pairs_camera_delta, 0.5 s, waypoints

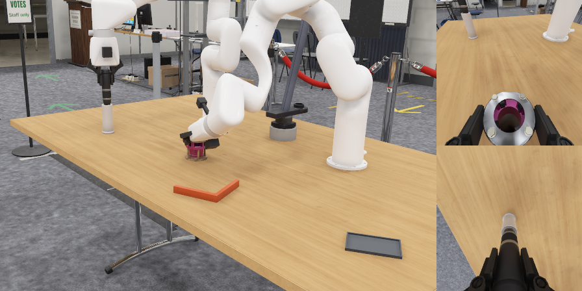R -413 -246 1823, -2 96 29, 91 -10 40, 32. L -64 -23 1581, -37 25 89, 91 -10 41, 67. Camera 510, 2 -96 -29

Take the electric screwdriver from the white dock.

R: position x=+2 y=-76 z=-24 grip=-32 | L: position x=+0 y=+0 z=+1 rotation rx=+0.0 ry=+0.1 rz=+0.0 grip=-18
